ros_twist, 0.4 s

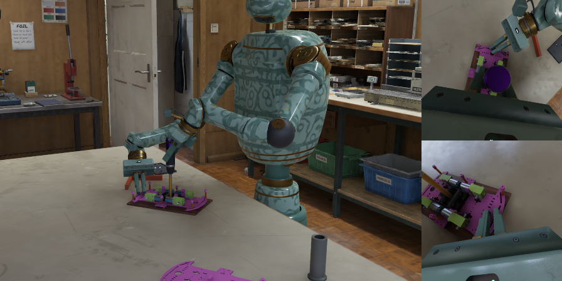R 557 -65 31, 20 72 -67, 96 -27 0, 10. L 487 27 170, 35 -43 -83, -77 -64 1, 31. Base. Camera 1201 1593 626, -48 -85 -23, -87 49 1

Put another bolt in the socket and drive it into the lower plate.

right_twist: {linear: {x: 0.000, y: 0.000, z: 0.000}, angular: {x: 0.00, y: 0.00, z: 0.00}}
right_gripper: {position: 0.010}
left_twist: {linear: {x: 0.001, y: 0.000, z: 0.022}, angular: {x: 0.00, y: 0.00, z: 0.00}}
left_gripper: {position: 0.022}
cmd_vel: {linear: {x: 0.000, y: 0.000}, angular: {z: 0.000}}
